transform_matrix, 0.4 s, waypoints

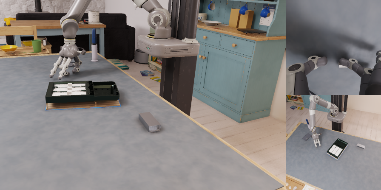R 557 -110 8, 2 2 -100, 77 64 3, 32, tips 0 -29 158, 30 124 157, 0 27 160, -30 125 157. Base. Camera 809 1403 490, -40 -84 -37, -91 41 5
matrix: -0.639 0.769 0.024 0.557 0.769 0.638 0.025 -0.110 0.004 0.034 -0.999 0.008; gripper: 0.032; thumb: 0.000 -0.029 0.158; index: 0.030 0.124 0.157; middle: 0.000 0.027 0.160; ring: -0.030 0.125 0.157
base: 0.000 0.000 0.000

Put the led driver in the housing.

matrix: -0.639 0.769 0.021 0.566 0.769 0.639 0.024 -0.119 0.005 0.032 -0.999 0.009; index: 0.030 0.125 0.157
